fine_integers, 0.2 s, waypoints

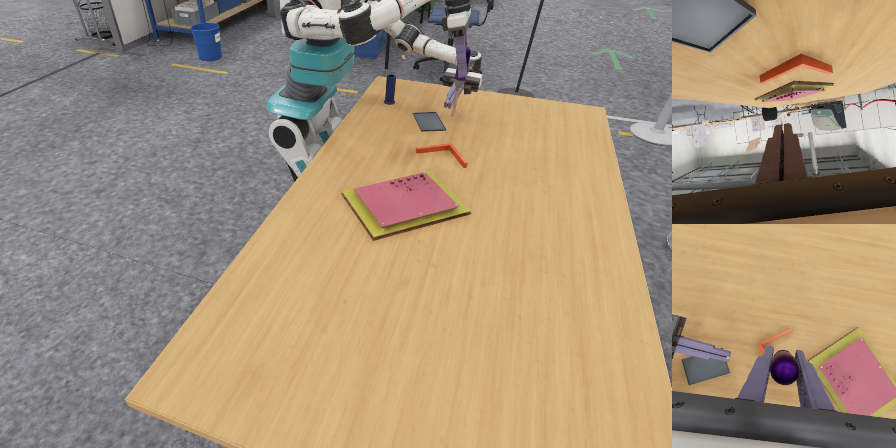R 570 -213 308, 26 0 -97, 0 -100 0, 32. L 533 -68 136, -16 -95 -26, 99 -17 0, 2. Base. Camera 647 -1538 783, -26 72 -64, 94 34 0
56993,-21338,30768,-31139,-21,-4083,3212,53251,-6781,13603,15420,12976,-11807,193,0,0,0

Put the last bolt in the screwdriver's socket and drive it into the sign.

55862,-16752,32268,-31110,-42,-4086,25,53233,-6788,13575,15417,12974,-11808,286,-8,-1,-3
